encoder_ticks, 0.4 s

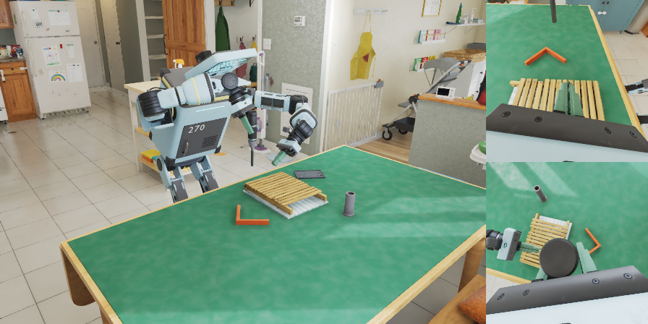R joints 139 29 -87 93 -91 78 -139, 594 -80 356, 46 22 -86, 42 -91 -1, 36. L joints 113 40 -93 87 -46 51 -77, 564 76 163, -3 -80 -59, -98 15 -16, 2. Torso joints 385. Base. Camera 1716 -1017 804, -73 57 -37, 62 78 0
3629,2382,1062,3111,1014,2940,471,36,3333,2508,988,3037,1522,2623,1170,2,385,0,0,2048

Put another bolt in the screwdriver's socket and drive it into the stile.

3631,2383,1063,3112,1015,2942,472,26,3439,2601,904,3098,1397,2734,1165,0,384,0,0,2048
